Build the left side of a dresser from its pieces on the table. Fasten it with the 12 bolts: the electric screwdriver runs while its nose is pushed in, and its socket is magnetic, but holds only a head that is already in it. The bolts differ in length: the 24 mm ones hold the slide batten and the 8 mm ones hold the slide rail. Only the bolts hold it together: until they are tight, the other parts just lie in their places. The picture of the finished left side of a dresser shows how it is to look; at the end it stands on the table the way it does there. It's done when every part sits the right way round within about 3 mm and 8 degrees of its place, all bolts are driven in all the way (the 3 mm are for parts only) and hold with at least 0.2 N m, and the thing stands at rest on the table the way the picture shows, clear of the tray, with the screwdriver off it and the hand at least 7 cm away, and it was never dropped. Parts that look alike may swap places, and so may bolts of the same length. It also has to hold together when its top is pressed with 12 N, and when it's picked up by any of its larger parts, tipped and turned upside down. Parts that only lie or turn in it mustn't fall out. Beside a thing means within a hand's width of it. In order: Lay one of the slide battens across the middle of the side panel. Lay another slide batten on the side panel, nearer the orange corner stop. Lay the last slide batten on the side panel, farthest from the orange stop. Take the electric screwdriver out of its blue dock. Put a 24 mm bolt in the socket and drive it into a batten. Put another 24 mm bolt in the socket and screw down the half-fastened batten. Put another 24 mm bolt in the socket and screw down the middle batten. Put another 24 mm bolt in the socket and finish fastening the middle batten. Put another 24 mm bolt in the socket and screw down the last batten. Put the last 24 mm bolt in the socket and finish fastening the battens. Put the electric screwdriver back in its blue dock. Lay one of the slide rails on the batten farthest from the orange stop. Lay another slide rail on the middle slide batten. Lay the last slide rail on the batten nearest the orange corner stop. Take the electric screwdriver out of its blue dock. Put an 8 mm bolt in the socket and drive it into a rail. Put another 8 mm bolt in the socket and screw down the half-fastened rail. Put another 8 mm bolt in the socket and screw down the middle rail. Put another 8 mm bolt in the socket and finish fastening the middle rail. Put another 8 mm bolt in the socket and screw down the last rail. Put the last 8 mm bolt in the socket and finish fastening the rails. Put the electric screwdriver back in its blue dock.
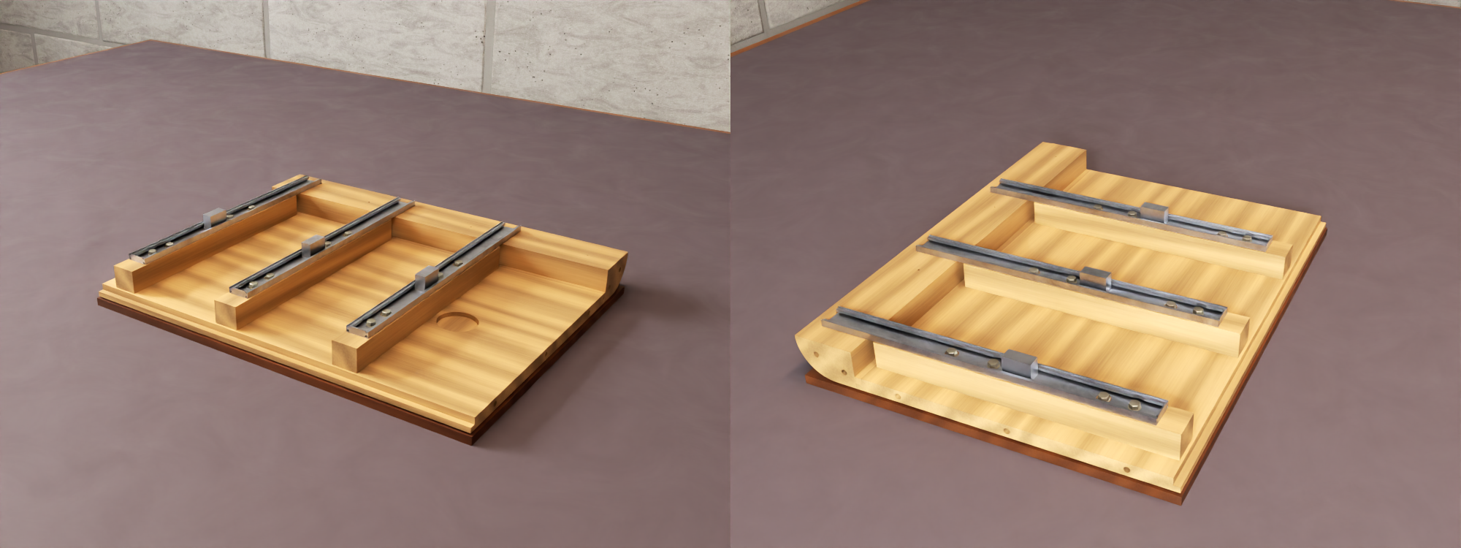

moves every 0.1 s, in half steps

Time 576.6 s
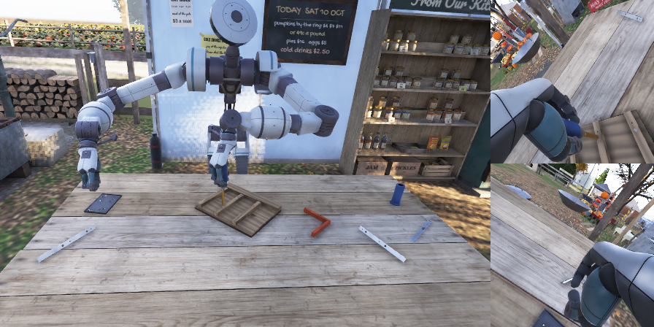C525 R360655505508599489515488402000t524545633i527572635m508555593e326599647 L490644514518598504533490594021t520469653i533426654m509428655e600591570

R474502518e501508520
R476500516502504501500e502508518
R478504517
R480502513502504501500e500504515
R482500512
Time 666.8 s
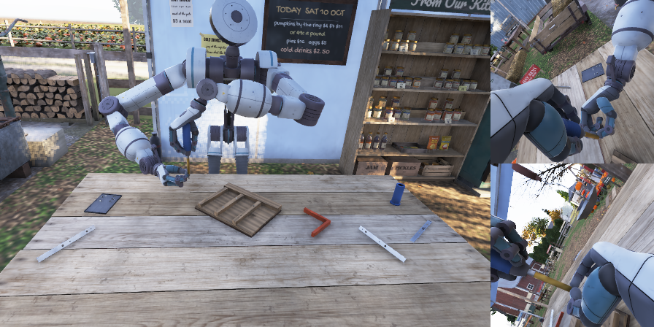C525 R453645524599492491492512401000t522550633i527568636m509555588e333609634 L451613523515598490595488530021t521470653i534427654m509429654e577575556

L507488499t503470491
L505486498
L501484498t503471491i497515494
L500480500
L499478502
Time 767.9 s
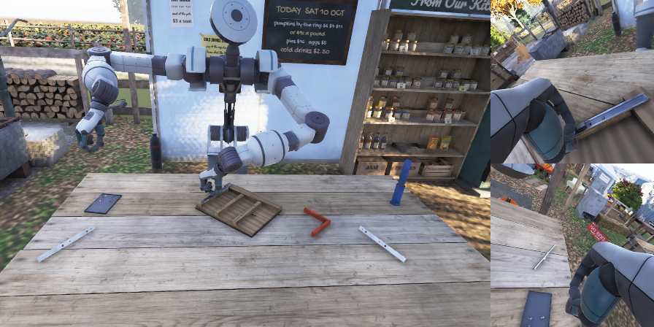C525 R355622526500600500457500410000t524550633i528567635m509555589e317548654 L474675536500600500585500448000t523449633i528438634m509444579e591599570

L496456479t501505500i499493500m500501506
L492454467t501514502i498484501m500502510
L489462463t501516501i498484501m500500508
L488468465i498487501m500499508
L491478475m500500506
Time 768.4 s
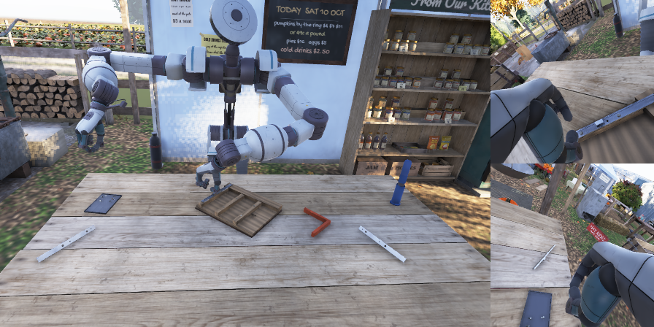C525 R355622526500600500457500410000t524550633i528567635m509555589e317548654 L472665528499600500585501448010t525464633i526421635m509445589e588594566

L497488486
hold
hold
hold
Lt499500500
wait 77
B503502500
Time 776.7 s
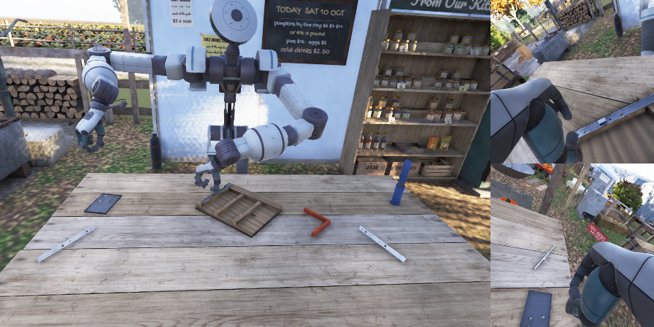C525 R355622526500600500457500410000t524550633i528567635m509555589e317547654 L472663527500600500585500448012t524465633i526419635m509446593e587593565

B511508500
B522517500
B530523501
B531523501
B524518501
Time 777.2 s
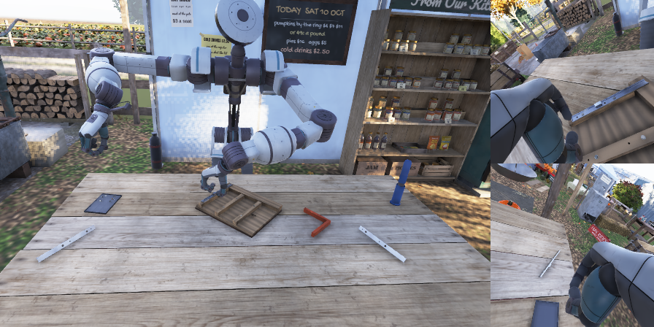C525 R365622515500600500457500410000t524550633i528567635m509555589e326547644 L482664516500600500585500448012t524465633i526418635m509446593e596593556

hold
hold
hold
hold
hold
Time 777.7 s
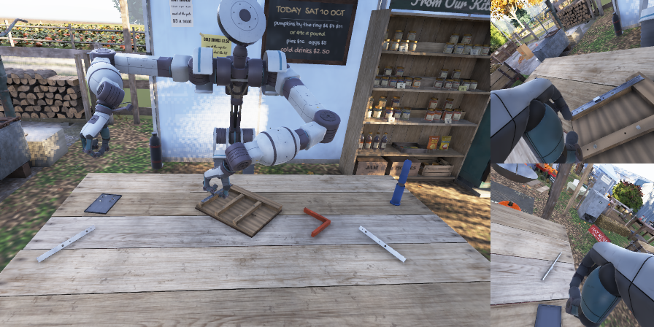C525 R365622515501600499457500410000t524550633i528567635m509555589e328547641 L482663515500600500585500448012t524465633i526418635m509446593e598593553

R507502492502500501500
hold
hold
hold
R499500502
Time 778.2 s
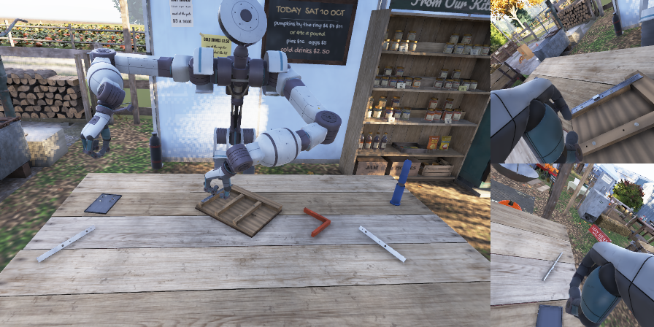C525 R366622513500600500457500410000t524550633i528567635m509555589e328548641 L483663514500600500585500448012t524465633i526418635m509446593e598593553

R501500498
hold
hold
hold
hold
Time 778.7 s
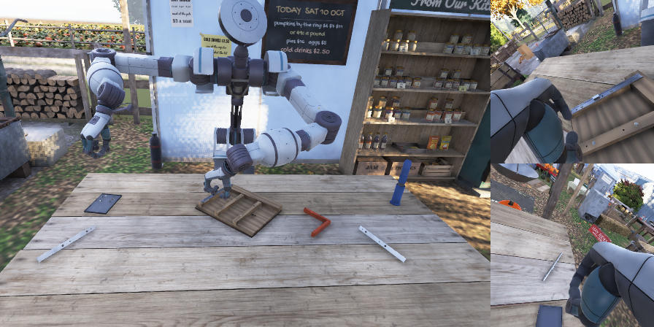C525 R367622513500600500457500410000t524550633i528567635m509555589e328548641 L484663514500600500585500448012t524465633i526418635m509446593e598593553

hold
hold
hold
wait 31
Lt501502500i500498500
L507500499501496496500t500506500i499494500
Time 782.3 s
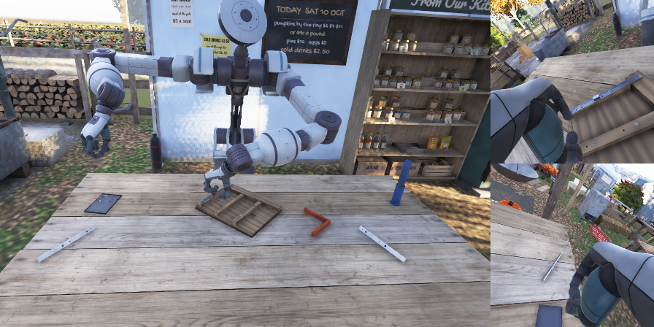C525 R366622513500600500457500410000t524550633i528567635m509555589e328548641 L484663514500600500585500448013t524466633i526418635m509446593e598593553

L515500495505490493500t500509501i499491500
L522500494507484488500
L527500491510478485500t500504500
L534498490512474481500t500501499
L539498488513472479500
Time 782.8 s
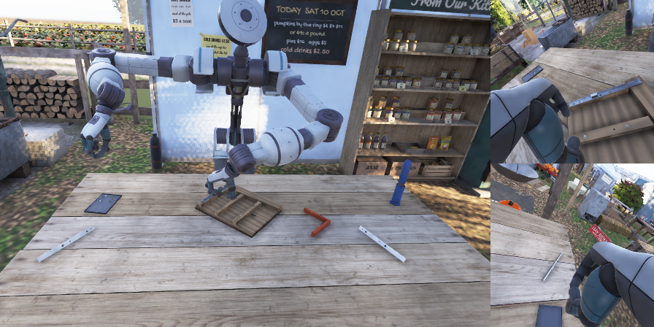C525 R366622513500600500457500410000t524550633i528567635m509555589e328548641 L490663513510599508592494462026t524474634i525409635m509446593e600590553

L540500486513470477500
L540500486513470477500e507472494
L537500487511470478500
L538500485511468478500
L537502487511468478500
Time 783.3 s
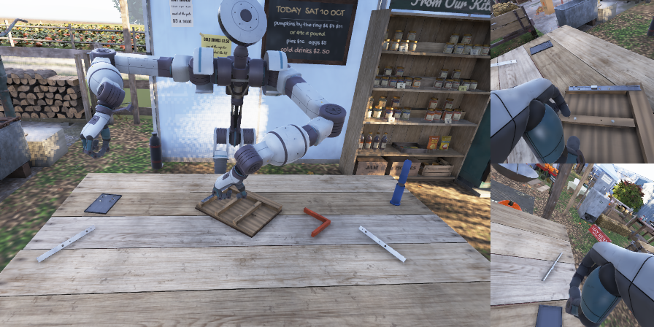C525 R366622513500600500457500410000t524550633i528567635m509555589e328548641 L501663510524594524597478486026t524474633i525409635m509446593e602584552

L541500484511468478500
L542502487511468478500
L542502487508468480500e512476498
L541498488508468480500
L541498488508468480500
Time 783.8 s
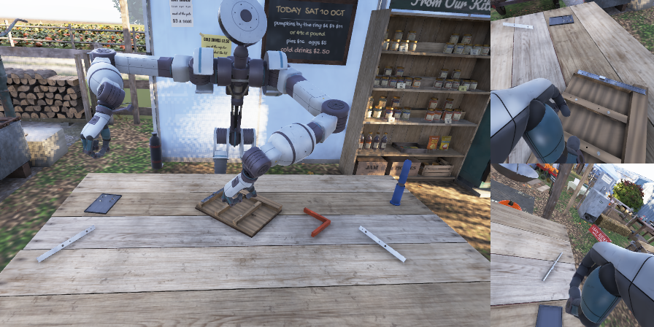C525 R366622513500600500457500410000t524550633i528567635m509555589e328548641 L512663508532586541591461511026t524474633i525409635m509446593e605579552

L541500488506466479500
L540500486506466479500
L542500487506466479500
L544498487506466481500e514478503
L545498490504468480500
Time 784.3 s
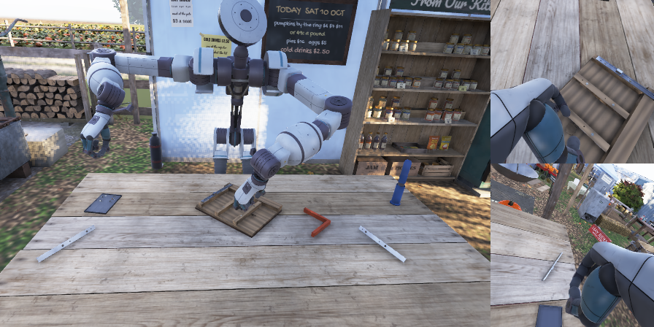C525 R366622513500600500457500410000t524550633i528567635m509555589e328548641 L523663505532577556576444534026t524474633i525409635m509446593e608575552

L542498491504468480500
L542502493504466480500
L542502491504466480500
L543500489501466481500e516480504
L545500490501466481500
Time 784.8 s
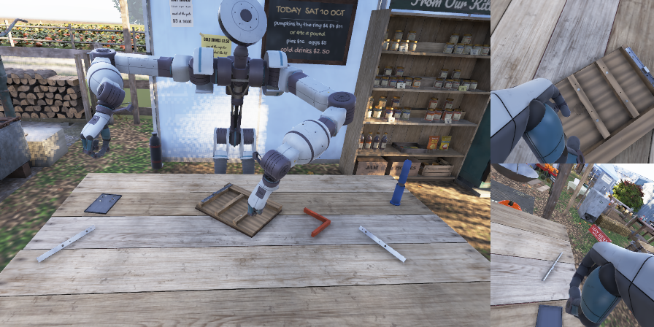C525 R366622513500600500457500410000t524550633i528567635m509555589e328548641 L533662504525569567552431551026t524474633i525409635m509446593e612571554

L546498488501466481500
L543500489501466481500
L544498487499464480500
L546500488499464480500e515480506
L546500488499466480500
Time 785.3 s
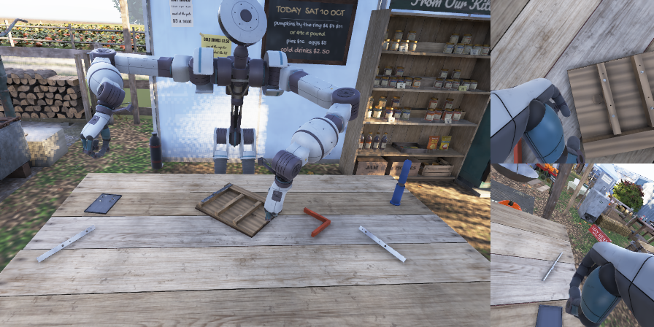C525 R366622513500600500457500410000t524550633i528567635m509555589e328548641 L545662501514565574521425563026t524474633i525409635m509446593e616567556

L545502490498466482500
L543500489497466481500
L545500490497466481500
L543500494497466481500e512482507
L545500494497466481500
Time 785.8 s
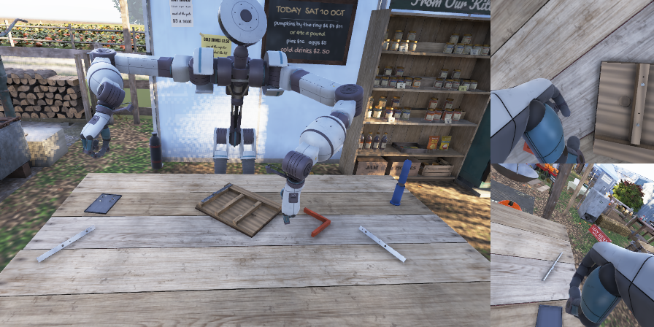C525 R366622513500600500457500410000t524550633i528567635m509555589e328548641 L556662499501565576488425565026t524474633i525409635m509446593e620563558

L543498494497466481500
L543498494495466481500
L544494492494466483500
L544494492494466483500e514480508
L543498494494464483500
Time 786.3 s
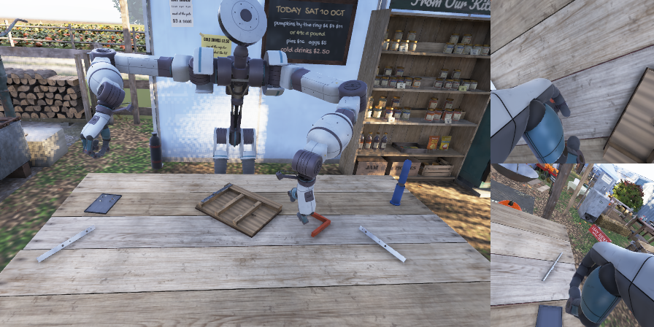C525 R366622513500600500457500410000t524550633i528567635m509555589e328547641 L565661497489569572460431560026t524474633i525409635m509446593e624559560

L540496492493466480500
L542496491493466480500
L542500493492466482500
L543500494492466482500
L542498493490466481500
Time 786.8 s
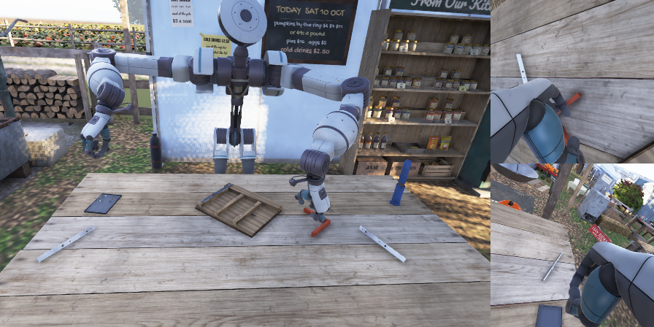C525 R366622513500600500457500410000t524550633i528567635m509555589e328548641 L577661495479576561430445545026t524474633i525409635m509446593e627557563

L542498493490466481500e509486506
L541500495490468481500
L541500495490468483500
L542496493488466482500
L543496494488466482500
